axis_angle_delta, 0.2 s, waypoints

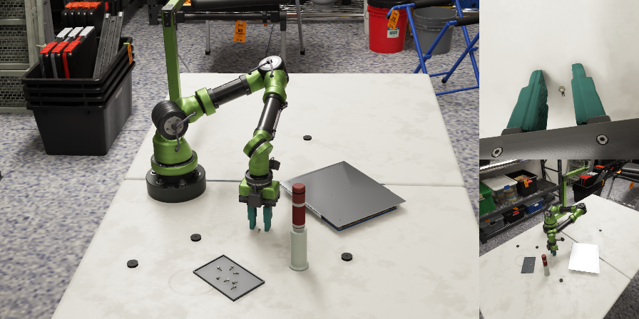R 258 -196 14, 0 0 -100, 98 -18 -1, 28. Camera 422 -1718 1019, -12 87 -47, 99 11 -4

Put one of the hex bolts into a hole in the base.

position: 0.0 0.0 -0.2; gripper: 2.3
